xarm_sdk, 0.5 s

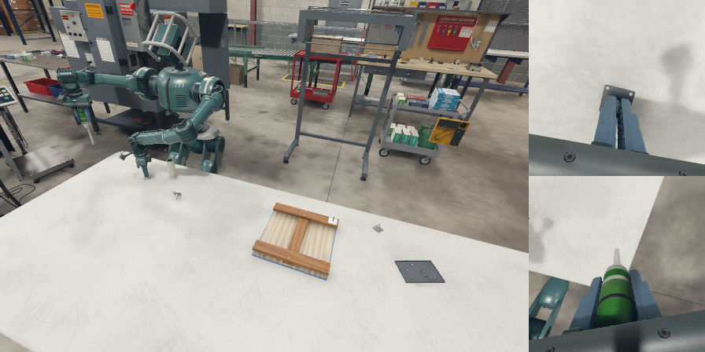R 400 -339 1058, 0 0 -100, 50 -87 0, 31. L 378 -46 782, 1 5 -100, -78 -63 -3, 5. Base. Camera 1265 926 1595, -78 -26 -56, -34 94 4
right.set_servo_cartesian([400.0, -339.5, 1057.8, -179.9, 0.2, 30.0])
right.set_gripper_position(239)
left.set_servo_cartesian([377.7, -45.8, 782.4, -178.0, 1.9, -51.0])
left.set_gripper_position(35)
base.move(0.0, 0.0, 0.0)

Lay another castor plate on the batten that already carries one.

right.set_servo_cartesian([399.9, -339.4, 1058.6, -179.9, 0.2, 30.0])
right.set_gripper_position(0)
left.set_servo_cartesian([377.9, -44.1, 824.0, -178.1, 1.8, -51.0])
left.set_gripper_position(4)
base.move(0.0, -0.2, 0.0)
